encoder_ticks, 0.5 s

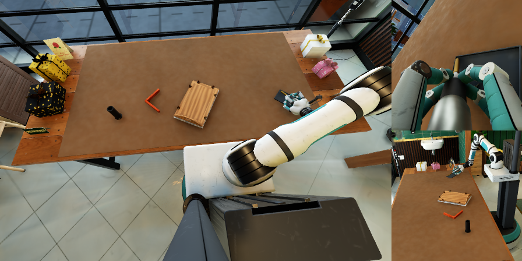R joints 68 59 99 101 57 35, 480 -478 60, 89 -2 -45, -44 19 -88, 20, tips 0 -22 144, 17 -6 141, 10 12 140, -10 13 141, -19 -7 143. Torso joints 675. Base. Camera -1 178 836, 38 -4 -92, -10 -100 0
2819,2715,3176,3197,2693,2444,20,0,-22,144,17,-6,141,10,12,140,-10,13,141,-19,-7,143,675,0,0,2048

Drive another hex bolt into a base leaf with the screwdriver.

2830,2707,3186,3189,2696,2441,5,-1,-3,132,-6,-1,125,-3,-4,125,1,-5,127,7,-2,125,675,0,0,2048
